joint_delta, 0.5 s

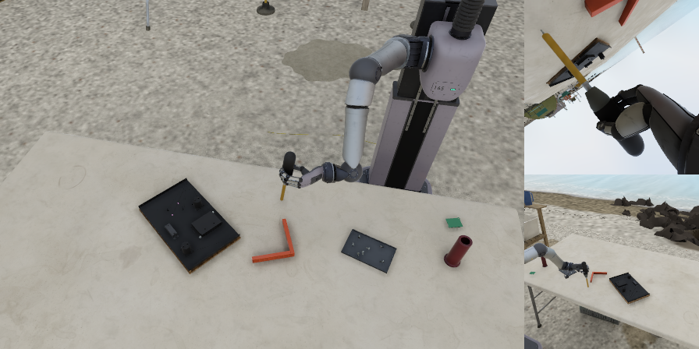R joints 111 29 10 81 47 85 -129, 517 -483 170, -37 -93 4, 93 -37 -8, 23, tips 12 22 104, 18 59 105, 3 56 105, -10 57 102. Torso joints 741. Base. Camera 1355 -369 1125, -64 -14 -76, -21 98 -1

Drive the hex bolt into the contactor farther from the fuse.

R493503509466522467455485t498534485i500490497m501482492r501493498 B500500500
